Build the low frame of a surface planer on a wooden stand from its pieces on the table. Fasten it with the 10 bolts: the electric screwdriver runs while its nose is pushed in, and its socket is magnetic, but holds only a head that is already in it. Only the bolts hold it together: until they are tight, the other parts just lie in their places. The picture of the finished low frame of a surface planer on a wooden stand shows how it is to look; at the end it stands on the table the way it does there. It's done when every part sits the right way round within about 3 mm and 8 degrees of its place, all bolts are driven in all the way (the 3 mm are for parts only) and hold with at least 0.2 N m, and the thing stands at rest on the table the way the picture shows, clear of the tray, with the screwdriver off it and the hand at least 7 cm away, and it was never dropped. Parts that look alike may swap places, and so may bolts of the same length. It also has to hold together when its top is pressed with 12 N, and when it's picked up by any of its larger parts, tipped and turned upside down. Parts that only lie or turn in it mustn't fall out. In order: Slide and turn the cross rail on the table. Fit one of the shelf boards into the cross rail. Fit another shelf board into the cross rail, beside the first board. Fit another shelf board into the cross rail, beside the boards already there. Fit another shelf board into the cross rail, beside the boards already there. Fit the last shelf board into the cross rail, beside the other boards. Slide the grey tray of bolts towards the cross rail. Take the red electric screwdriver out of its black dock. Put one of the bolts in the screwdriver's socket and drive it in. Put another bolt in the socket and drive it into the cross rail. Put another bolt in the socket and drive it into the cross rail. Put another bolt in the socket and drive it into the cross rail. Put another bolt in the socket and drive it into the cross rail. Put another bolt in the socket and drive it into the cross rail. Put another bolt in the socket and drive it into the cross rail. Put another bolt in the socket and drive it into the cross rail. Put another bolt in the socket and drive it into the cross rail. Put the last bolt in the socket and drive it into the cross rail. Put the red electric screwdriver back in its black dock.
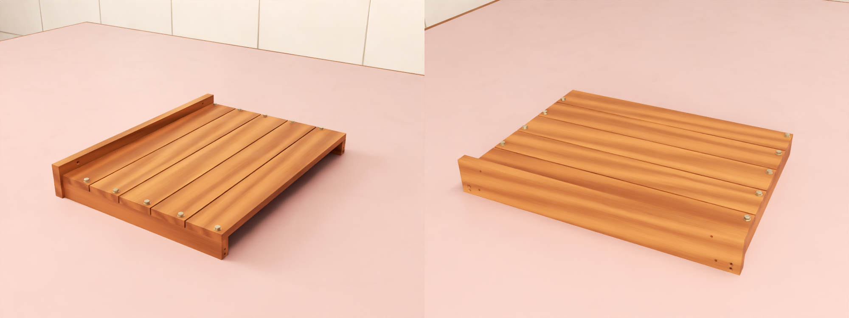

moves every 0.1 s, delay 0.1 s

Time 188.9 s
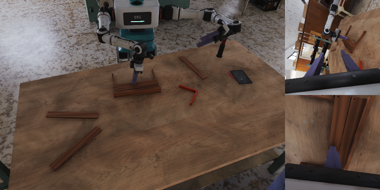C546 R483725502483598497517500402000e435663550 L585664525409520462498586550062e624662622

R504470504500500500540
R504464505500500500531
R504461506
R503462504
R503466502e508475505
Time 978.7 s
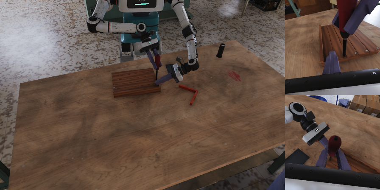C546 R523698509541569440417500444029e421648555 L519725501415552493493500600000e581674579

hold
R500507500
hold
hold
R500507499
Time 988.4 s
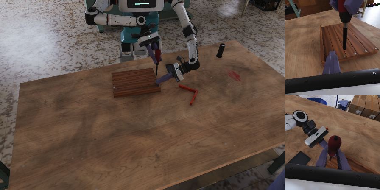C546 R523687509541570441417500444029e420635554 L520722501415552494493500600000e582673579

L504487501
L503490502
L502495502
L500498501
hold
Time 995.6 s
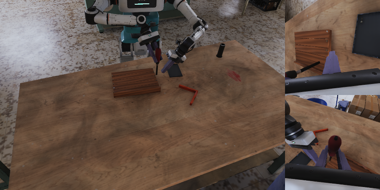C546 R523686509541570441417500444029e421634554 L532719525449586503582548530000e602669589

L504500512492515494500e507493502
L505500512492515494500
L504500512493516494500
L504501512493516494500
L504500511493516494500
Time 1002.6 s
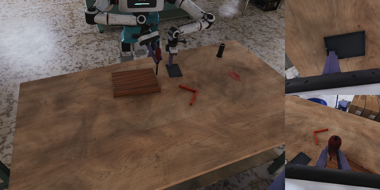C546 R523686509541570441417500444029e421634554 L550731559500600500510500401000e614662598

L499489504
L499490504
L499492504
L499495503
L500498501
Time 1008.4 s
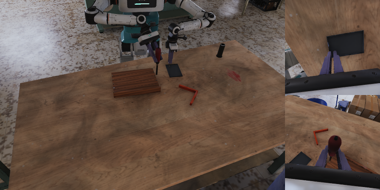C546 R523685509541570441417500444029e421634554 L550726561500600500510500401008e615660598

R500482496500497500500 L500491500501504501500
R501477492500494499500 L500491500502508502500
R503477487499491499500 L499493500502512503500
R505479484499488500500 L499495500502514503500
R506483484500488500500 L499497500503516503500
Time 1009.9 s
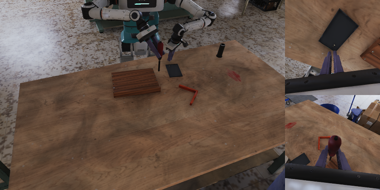C546 R525670499555569453434501425029e417627554 L548720562489598519435508425008e615657596

L500499500503517503500
L500499500503517504500
L501499500503516504500
L501498500503516503500
L500498500502517503500
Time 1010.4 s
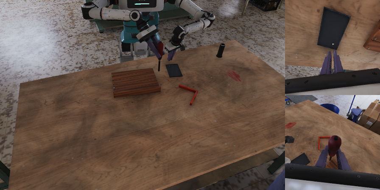C546 R525670499555569453434501425029e417627554 L548720562490595528414506450008e612657592

L500499501502517504500
L501500501503517504500
L501501500503516503500
L501503500502514503500
L500507501502511502500e496500496
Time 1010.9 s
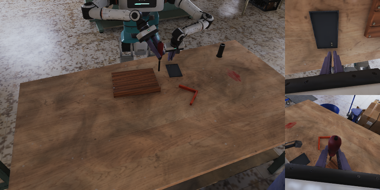C546 R525670499555569453434501425029e417627554 L549719562494593535402502480008e609657589

R500499500 L500512501501507501500
L501514500500503501500
L501514500
L501510500500500500500
L500506499
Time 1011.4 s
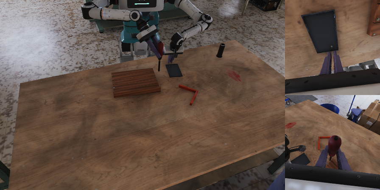C546 R525670499555569453434501425029e417627554 L549726562496593537401500489008e607659588

hold
hold
hold
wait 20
L500502501
L500504501
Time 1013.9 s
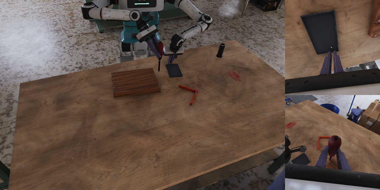C546 R525670499555569453434501425029e417627554 L549727562496593537401500489008e607660588

L500506500
L499508500
L499509501
L500508500
L501506500
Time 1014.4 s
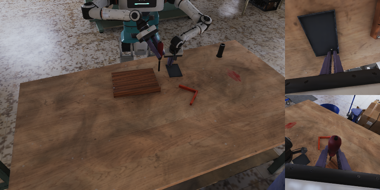C546 R525670499555569453434501425029e417627554 L549731562496593538401500489008e606661588

L500504500
L500503500
hold
hold
L500501500500501500492
hold
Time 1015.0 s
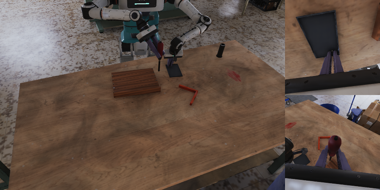C546 R525670499555569453434501425029e417627554 L549733562496593537401500489008e606662588

L499501500500500500500
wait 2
L500501501
hold
L500500501
L500498501
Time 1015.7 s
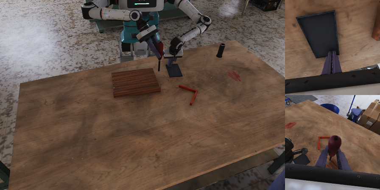C546 R525670499555569453434501425029e417627554 L549733562496593537401500489002e606662588

L500496501
L500493500
L500492500
L500493499
L500496499
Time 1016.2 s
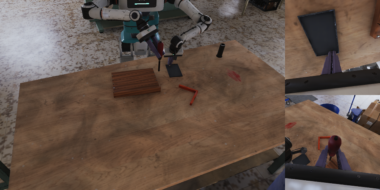C546 R525670499555569453434501425029e417627554 L549730562496593537401500490002e606661588

L499498500
hold
hold
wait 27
L500500500499500500500
L500500500497500500500
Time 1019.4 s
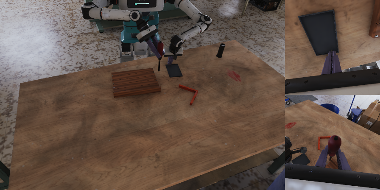C546 R525670499555569453434501425029e417627554 L549729562496593537401500490002e606661588

L500500499494500499500
L500501498490500499500
L500502498487500499500
L500503497485500498500
L500504497484500498500
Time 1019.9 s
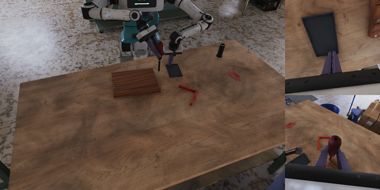C546 R525670499555569453434501424029e417627554 L549730561497597523401500490002e610660592

L500505497486500499500
L500506498490500499500
L500507499494500499500
L499506500497500500500
L500504499
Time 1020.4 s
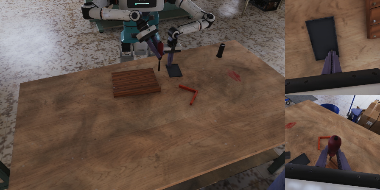C546 R525670499555569453434501425029e417627554 L549733560500600501401500489002e614660597

L500503499500500500515
L500503499500500500507
hold
hold
hold
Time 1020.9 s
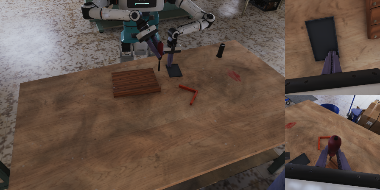C546 R525670499555569453434501425029e417627554 L549733560500600500401500490002e614661597

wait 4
L500501500
hold
L501502500
L501502500500500500492
hold
hold
hold
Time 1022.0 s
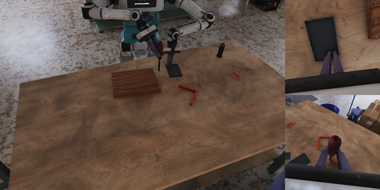C546 R525670499555569453434501425029e417627554 L549734560499600500401499490008e614661598

hold
hold
L499501500
L499500500
L499498500
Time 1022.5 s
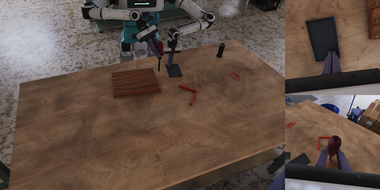C546 R525670499555569453434501425029e417627554 L549734559500600500401500489001e614661598

L499495500
L500493500
L500493500
L500495500
L500497501
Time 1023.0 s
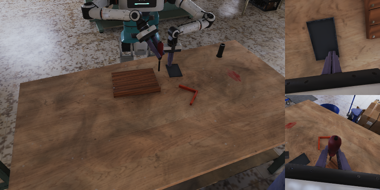C546 R525670499555569453434501425029e417627554 L549731559499600500401499490002e614660597

L500498501
hold
hold
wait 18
L500499500500500500509
L500497500
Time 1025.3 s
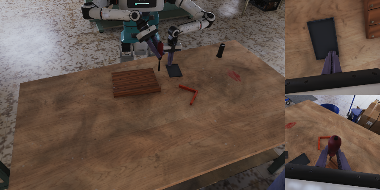C546 R525670499555569453434501425029e417627554 L549730560500600500401500490002e615660597

L500494497499499499500
L501490491496499499500
L501487484493499499500
L502484475489497498500
L503483468486496498500
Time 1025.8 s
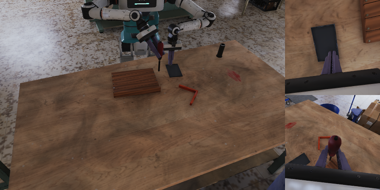C546 R525670499555569453434501425029e417627554 L549725554501600492401500488003e615658596

L503483463483497498500e500493495
L502485462482497497500
L501486463482497497500
L500487465482498498500
L499487466482499498500
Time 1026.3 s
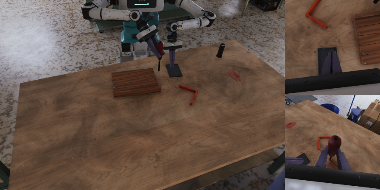C546 R525670499555569453434501425029e417627554 L550717534507592461402499481003e614656593

L497488467482500499500
L496489468482501499500
L496489470481501498500
L494488473481502498500
L492488475482503499500
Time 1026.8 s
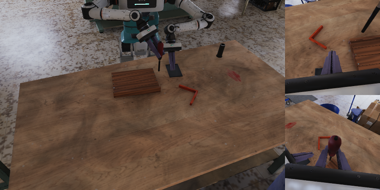C546 R525670499555569453434501425029e417627554 L548710516509573432402496483003e612659592

L490488477483504499500
L488487480483505499500
L485490483483506499500
L483493486483507499500
L480495490483508498500
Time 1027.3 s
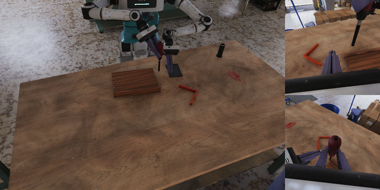C546 R525670499555569453434501425029e417627554 L541704505502547412400493494003e609664593

L477497494483508498500
L475501497484509498500
L475504499485510498500
L476507499487509498500
L480507498490507499500
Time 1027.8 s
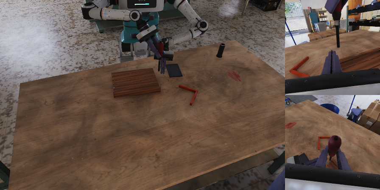C546 R525670499555569453434501425029e417627554 L528705502488520403401497512003e605672595

L485506497493505499500
L491505496496503499500
L495502495498502500500
L498501496
hold
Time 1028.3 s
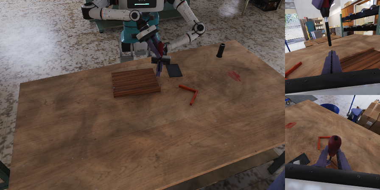C546 R525670499555569453434501425029e417627554 L522707500481510402402500519003e601677594

hold
hold
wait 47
R499501500
R499503500
R499505500
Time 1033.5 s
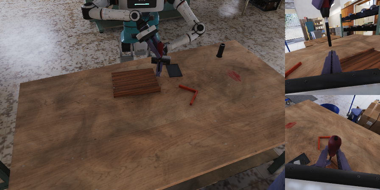C546 R525670499555569453434501425029e417627554 L522707500481510402402500519003e601677594

R498505500
R498505500
R498504500
R499502500
R500501500
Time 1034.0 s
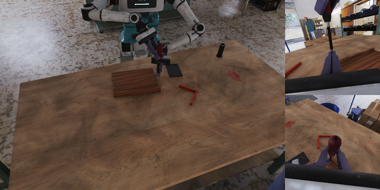C546 R524673499555569453434500425029e416629555 L522707500481510402402500519003e601677594

R501502500
R501502500
R500502500 L500499500
R500502500
R499502500
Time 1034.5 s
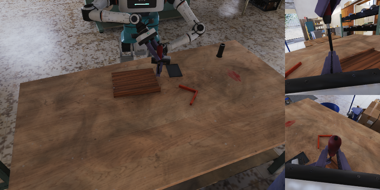C546 R525674499555569453434501425029e416630554 L522707500481511402402500519003e601677594

R499502500
R499503500
R500504500
R500505500
R500505500
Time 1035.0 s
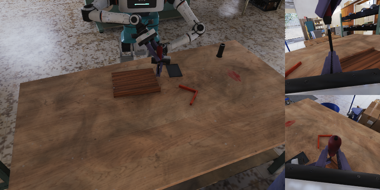C546 R525675499555569453434501424029e416630555 L522708500481511402402500519003e601677594

R500505500
R500505500
R500505500
hold
hold
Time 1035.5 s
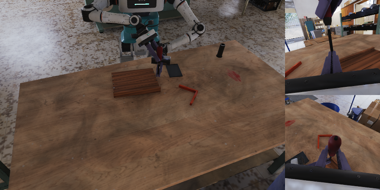C546 R525676498555569453435500424029e416631555 L522708500481512402402500519003e601677594

hold
R500505500
hold
R500502501 L500497500498500500509
R500500502
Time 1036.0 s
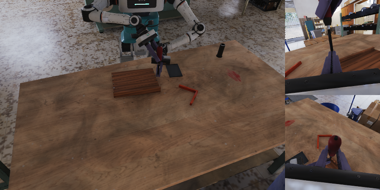C546 R525676498555568452435500424029e416631555 L522708500481511402402500519003e601677594

R500500501
R501500501
hold
L500499500500500500500
hold
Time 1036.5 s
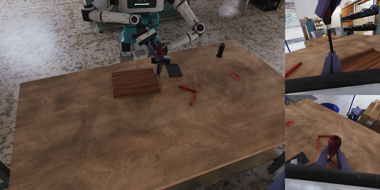C546 R525675498555568452434500425029e416630554 L522707500481511402402500519003e601677594

hold
hold
hold
hold
hold
hold
hold
hold
hold
L500499500
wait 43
L500499500499500500515
L500499500499500500513
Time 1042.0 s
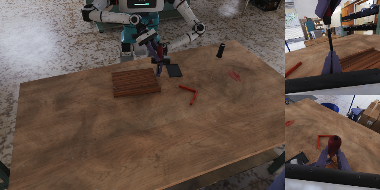C546 R525675498555569452434500425029e416630554 L522708500481511402402500519003e601677594

hold
hold
hold
R500497499 L500502502
L501501505
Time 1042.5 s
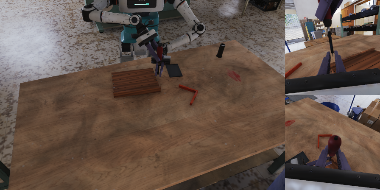C546 R525676499555569453434501425029e416630554 L522707500481510402402500519016e601677594

L501501508501500500500
L500503511503500500497
R500502500 L497506512506500499509
R500506501 L493508512508500498500
R501513501 L489510510511500498500e495495491
